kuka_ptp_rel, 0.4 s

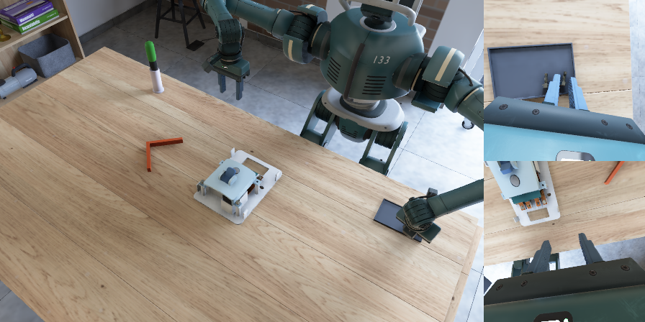R joints 140 75 -122 126 -70 96 49, 329 -310 266, 0 1 -100, 0 -100 -1, 53. L joints 84 66 -114 109 -88 88 -153, 297 351 22, -45 12 -88, 27 96 0, 17. Torso joints 349. Base. Camera 1104 271 1027, -55 -38 -75, -57 82 0

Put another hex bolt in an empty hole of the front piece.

R: PTP_REL {A1 -0.04, A2 -0.13, A3 0.00, A4 -0.06, A5 0.03, A6 -0.05, A7 0.03}
L: PTP_REL {A1 -0.67, A2 -0.28, A3 -0.14, A4 -0.58, A5 -0.18, A6 -0.77, A7 0.16}
L: GRIP(27.3)
